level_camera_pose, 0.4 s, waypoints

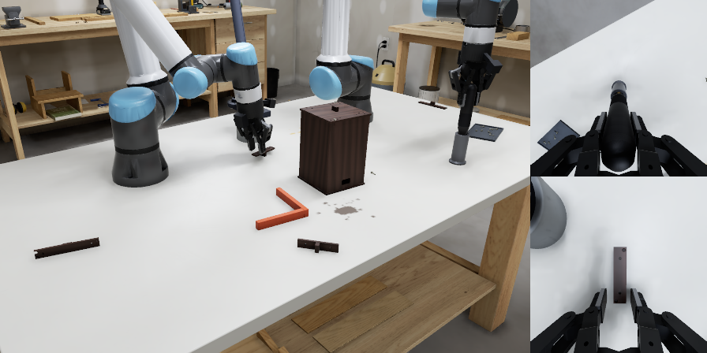R -27 498 1314, 13 98 16, 75 1 -66, 34. L 563 349 1284, 2 100 -1, -98 1 -22, 33. Camera 544, 0 42 91, 100 0 0
R493625578513598516575501434034 L641587571502600499402501478033

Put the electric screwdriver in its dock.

R494626578513598516575500434034 L641588571502600499402501478024
